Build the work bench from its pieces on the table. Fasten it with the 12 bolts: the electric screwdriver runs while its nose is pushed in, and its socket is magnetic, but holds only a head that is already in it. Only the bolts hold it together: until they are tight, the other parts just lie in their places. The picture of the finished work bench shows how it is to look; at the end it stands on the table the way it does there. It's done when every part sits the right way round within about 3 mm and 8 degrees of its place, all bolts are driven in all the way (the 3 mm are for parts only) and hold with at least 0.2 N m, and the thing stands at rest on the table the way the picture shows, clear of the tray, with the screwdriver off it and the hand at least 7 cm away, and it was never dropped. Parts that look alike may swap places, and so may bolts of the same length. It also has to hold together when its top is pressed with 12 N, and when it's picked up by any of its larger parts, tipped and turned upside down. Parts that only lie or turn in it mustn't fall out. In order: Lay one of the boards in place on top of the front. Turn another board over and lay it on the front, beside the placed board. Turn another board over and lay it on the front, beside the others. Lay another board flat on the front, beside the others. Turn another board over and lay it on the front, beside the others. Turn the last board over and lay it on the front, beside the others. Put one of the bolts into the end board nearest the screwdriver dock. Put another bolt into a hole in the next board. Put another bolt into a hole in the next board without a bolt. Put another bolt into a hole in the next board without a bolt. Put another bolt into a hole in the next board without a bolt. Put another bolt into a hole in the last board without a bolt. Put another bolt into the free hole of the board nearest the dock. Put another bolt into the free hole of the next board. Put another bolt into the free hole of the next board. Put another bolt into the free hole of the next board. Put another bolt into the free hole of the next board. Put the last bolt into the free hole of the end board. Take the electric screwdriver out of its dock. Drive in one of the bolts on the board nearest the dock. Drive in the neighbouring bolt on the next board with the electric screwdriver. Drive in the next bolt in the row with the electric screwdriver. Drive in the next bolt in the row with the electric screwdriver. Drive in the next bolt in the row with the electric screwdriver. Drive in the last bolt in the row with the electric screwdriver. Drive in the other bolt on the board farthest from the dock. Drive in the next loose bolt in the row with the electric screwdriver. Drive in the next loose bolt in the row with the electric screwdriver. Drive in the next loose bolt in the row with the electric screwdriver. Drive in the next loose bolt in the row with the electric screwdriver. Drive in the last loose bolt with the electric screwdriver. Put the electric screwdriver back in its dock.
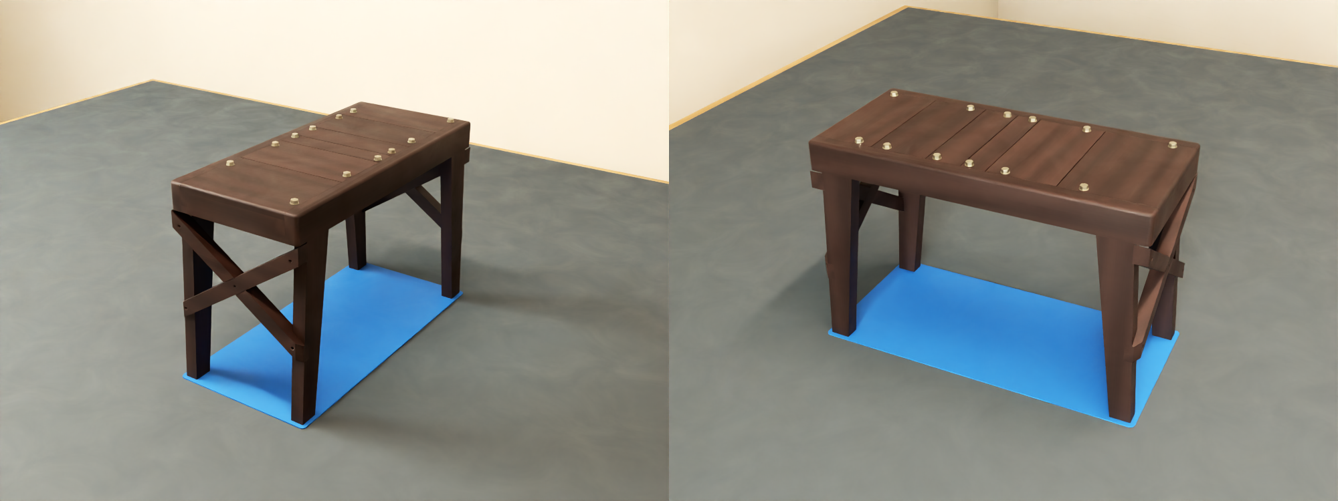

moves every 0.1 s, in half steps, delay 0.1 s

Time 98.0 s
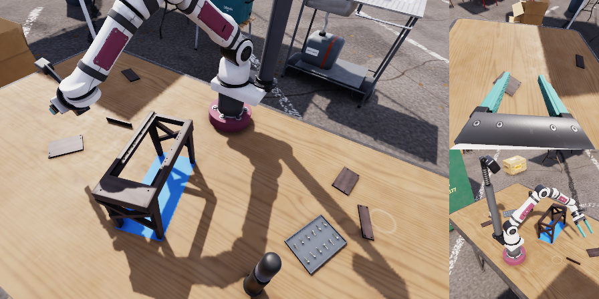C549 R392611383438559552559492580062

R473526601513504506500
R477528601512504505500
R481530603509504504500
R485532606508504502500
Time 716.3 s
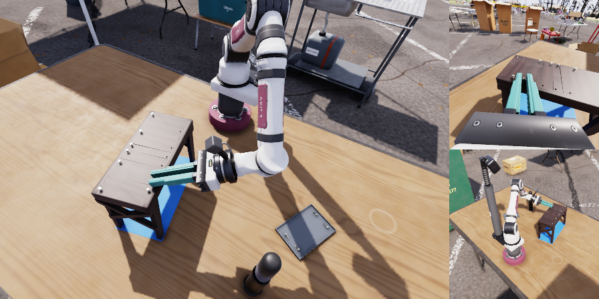C549 R468606317405531497497500600010

hold
hold
hold
hold
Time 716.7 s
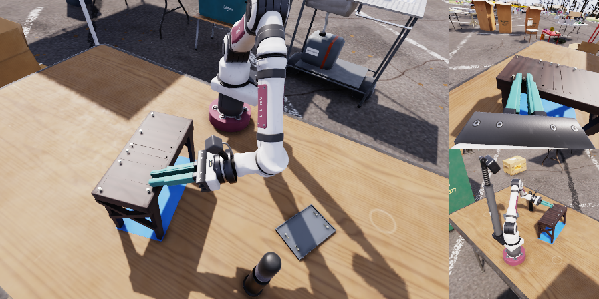C549 R468606317405531497497500600010

hold
hold
hold
hold
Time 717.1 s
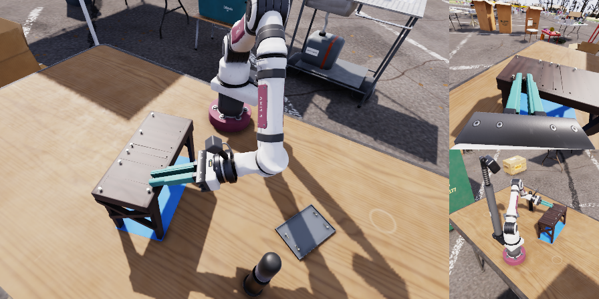C549 R468606317405531497497500600010

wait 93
R503494501
R508488498496502498500
R526482492488502491500
R543482487480504481500
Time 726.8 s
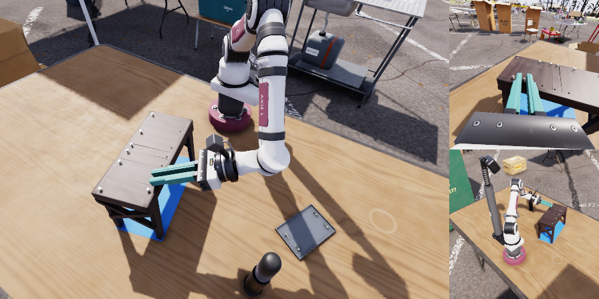C549 R469604316405532497498501600010

R561494479470508471500
R575512473465510463500
R582528469465510460500
R586540469469510458500
